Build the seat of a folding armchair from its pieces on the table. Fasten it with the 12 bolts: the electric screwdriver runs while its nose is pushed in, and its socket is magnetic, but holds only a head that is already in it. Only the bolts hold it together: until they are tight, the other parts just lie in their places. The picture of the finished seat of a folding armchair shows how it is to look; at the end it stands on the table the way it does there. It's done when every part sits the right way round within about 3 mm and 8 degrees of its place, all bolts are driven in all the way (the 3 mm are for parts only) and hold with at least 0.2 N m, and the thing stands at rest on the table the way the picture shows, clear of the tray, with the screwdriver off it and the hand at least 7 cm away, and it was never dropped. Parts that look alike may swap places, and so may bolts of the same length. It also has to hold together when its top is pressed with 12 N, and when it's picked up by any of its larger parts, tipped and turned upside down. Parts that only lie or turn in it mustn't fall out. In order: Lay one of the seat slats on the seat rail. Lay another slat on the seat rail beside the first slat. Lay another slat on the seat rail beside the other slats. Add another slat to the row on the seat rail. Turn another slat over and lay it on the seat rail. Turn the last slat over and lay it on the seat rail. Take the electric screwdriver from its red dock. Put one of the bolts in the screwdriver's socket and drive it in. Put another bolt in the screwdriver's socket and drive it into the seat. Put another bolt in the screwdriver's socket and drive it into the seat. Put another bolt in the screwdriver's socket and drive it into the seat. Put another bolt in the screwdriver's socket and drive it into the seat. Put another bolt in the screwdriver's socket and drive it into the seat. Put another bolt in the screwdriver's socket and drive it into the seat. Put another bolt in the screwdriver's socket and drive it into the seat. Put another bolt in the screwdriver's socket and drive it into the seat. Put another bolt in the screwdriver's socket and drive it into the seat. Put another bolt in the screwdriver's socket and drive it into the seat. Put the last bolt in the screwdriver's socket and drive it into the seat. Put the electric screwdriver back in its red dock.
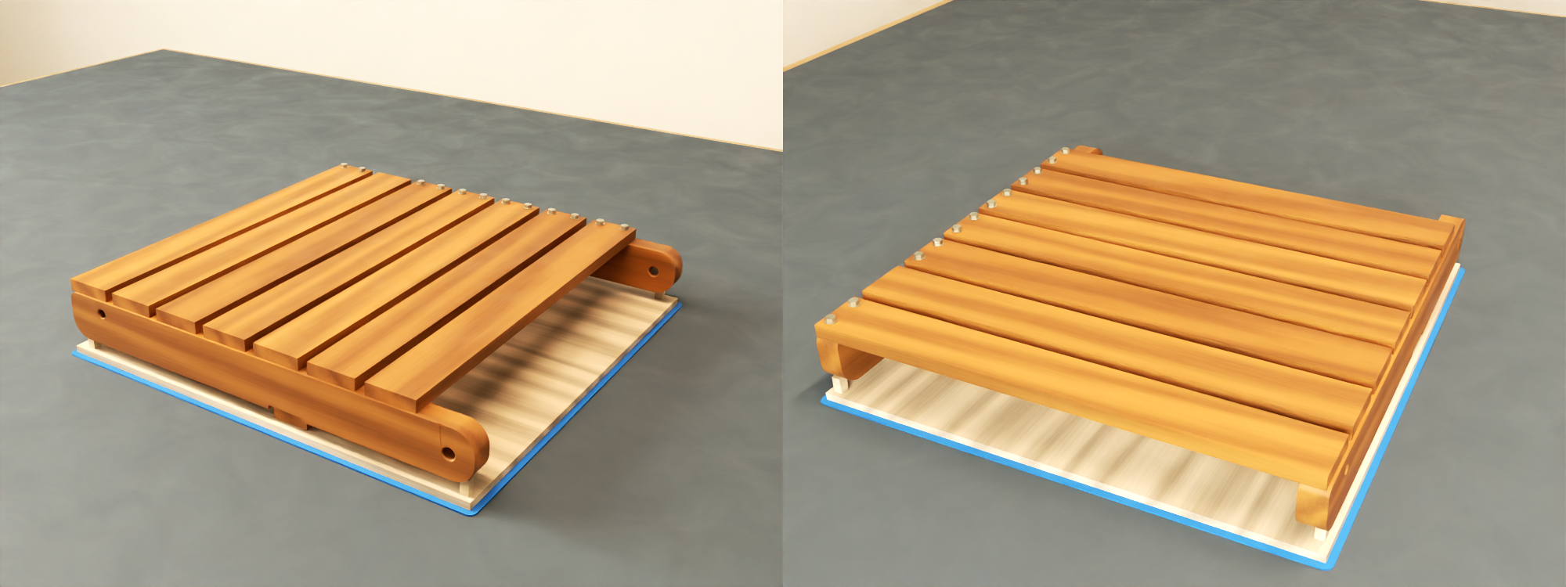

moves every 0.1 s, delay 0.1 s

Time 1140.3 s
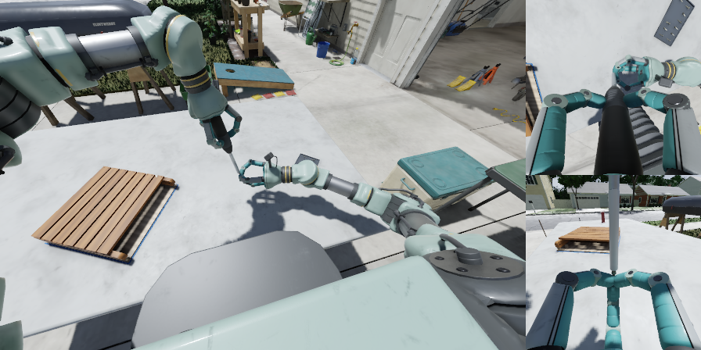C551 R480620349401513508514550585000t500493633i506505633m493504633e596607304 L472579349518598498589485543028t500524632i517490633m480489632e410524300 E485550

L505498498500500505500
L502498499
hold
hold
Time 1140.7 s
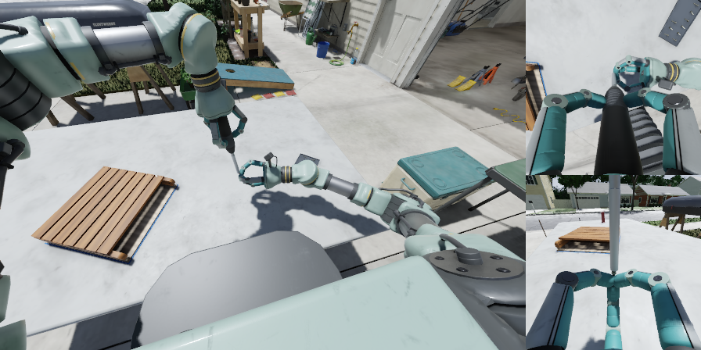C551 R479620349401513508514550585000t500493633i506505633m493504633e596607304 L474579349512599498590490543028t500524632i517490633m480489632e416521301 E485550

hold
hold
hold
L499498498
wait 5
L499498499
hold
hold
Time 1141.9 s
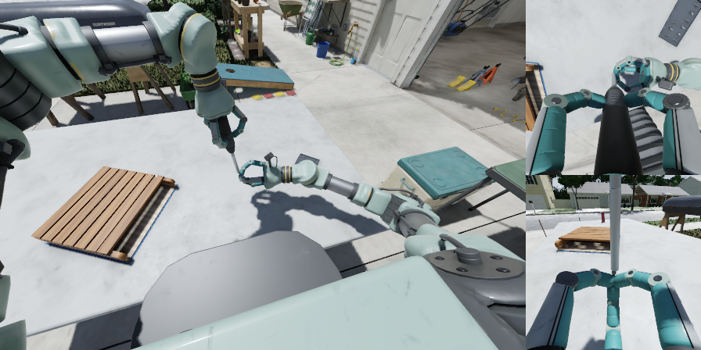C551 R480620349401513508514550585000t500493633i506505633m493504633e596607304 L474579349512599498590490543028t500524632i517490633m480489632e416521301 E485550

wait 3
Lt500484490
L499498498
hold
L499497498t500484489
L499496498
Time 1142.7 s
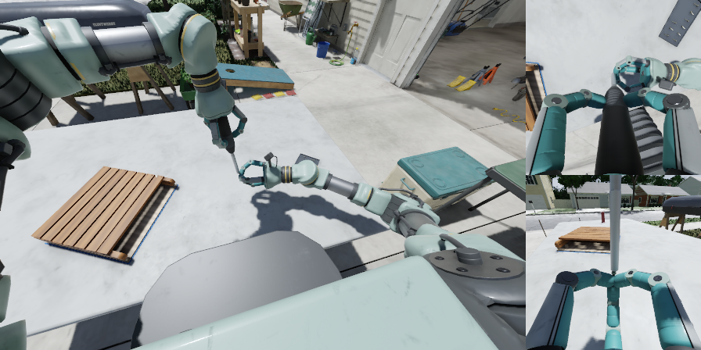C551 R480620349401513508514550585000t500493633i506505633m493504633e596607304 L474579349512599498590490543028t500524632i517490633m480489632e416521301 E485550

L499494498
L497492498m518513486
L491492498500500496500
L484494498499500490500
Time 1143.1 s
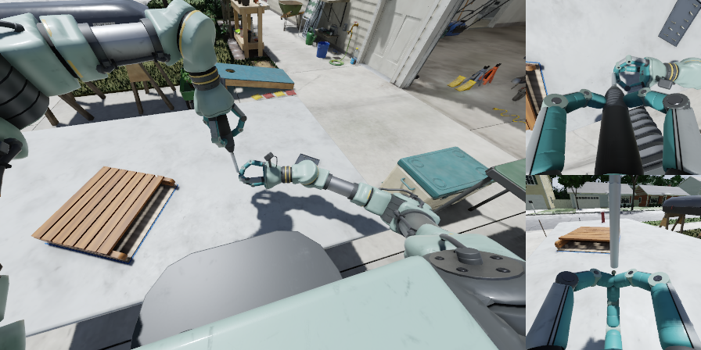C551 R480620349401513508514550585000t500493633i506505633m493504633e596607304 L473578349512599498590490543028t500524632i517491633m480489632e416520301 E485550

L478496498499500486500
L475497499499500485500
L474498498499500485500
L475499498499500485500
